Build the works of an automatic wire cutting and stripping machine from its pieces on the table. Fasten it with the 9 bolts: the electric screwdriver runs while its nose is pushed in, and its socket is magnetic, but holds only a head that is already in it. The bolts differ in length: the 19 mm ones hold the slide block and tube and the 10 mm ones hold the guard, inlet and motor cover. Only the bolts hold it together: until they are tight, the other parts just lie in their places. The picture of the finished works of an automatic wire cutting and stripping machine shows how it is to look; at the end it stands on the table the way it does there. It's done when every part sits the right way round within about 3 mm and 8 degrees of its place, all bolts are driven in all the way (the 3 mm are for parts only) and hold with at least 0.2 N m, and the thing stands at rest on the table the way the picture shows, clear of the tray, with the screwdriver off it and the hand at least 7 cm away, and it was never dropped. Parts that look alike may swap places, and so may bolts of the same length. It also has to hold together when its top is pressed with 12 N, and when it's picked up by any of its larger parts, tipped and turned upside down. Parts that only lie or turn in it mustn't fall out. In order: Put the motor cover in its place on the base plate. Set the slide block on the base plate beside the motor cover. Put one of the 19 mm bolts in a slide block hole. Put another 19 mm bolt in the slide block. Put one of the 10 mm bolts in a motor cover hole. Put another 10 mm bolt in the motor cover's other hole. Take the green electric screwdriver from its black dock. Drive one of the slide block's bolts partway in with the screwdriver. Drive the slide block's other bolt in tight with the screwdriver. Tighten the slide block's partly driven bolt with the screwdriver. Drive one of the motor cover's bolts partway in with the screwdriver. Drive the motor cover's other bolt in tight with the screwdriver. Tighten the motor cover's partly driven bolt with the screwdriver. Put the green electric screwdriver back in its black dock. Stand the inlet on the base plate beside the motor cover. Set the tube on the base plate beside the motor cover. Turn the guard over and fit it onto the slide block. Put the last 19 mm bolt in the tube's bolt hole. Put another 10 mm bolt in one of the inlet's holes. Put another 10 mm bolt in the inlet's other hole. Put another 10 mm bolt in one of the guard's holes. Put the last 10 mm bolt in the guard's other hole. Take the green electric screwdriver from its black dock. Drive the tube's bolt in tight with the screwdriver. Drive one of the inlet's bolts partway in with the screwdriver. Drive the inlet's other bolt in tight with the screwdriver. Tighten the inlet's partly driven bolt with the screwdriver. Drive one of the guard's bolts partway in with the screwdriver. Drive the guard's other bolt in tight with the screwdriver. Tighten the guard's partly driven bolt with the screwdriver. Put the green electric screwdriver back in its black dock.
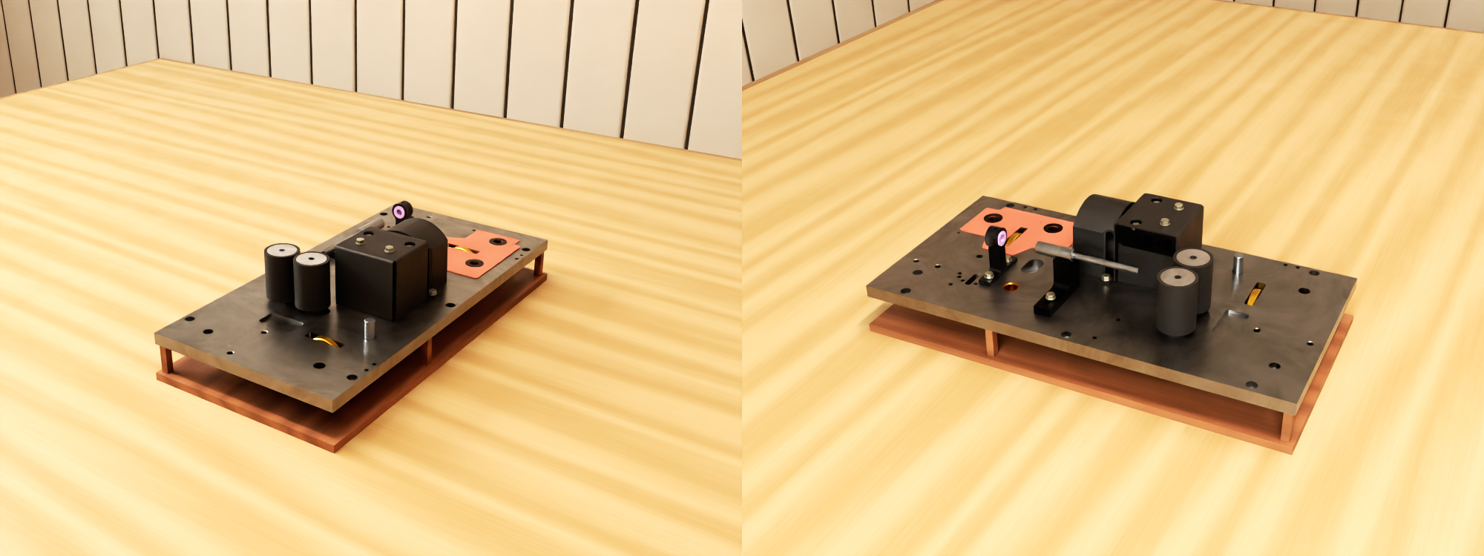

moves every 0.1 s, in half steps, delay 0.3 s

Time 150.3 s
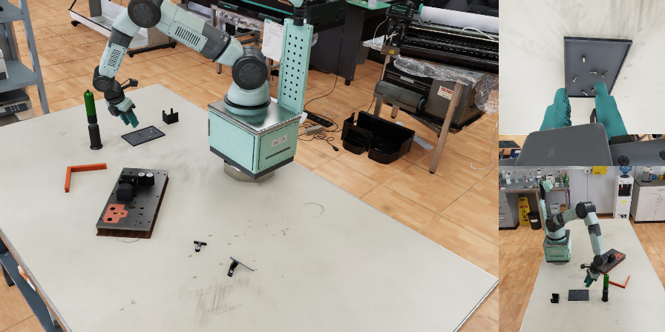C533 R400714647527591532418504558031e428593612

R500530500
R500520500
hold
hold
hold
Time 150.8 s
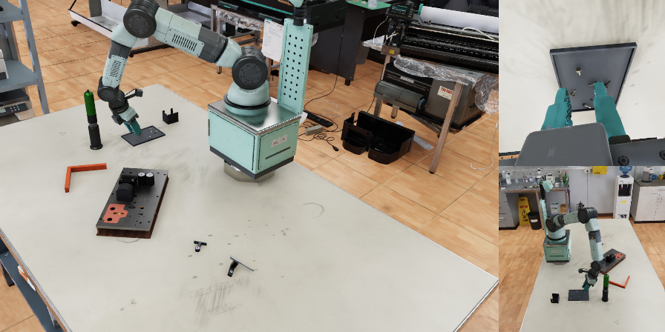C533 R401724650527591532423500564028e424601612

hold
hold
hold
hold
hold
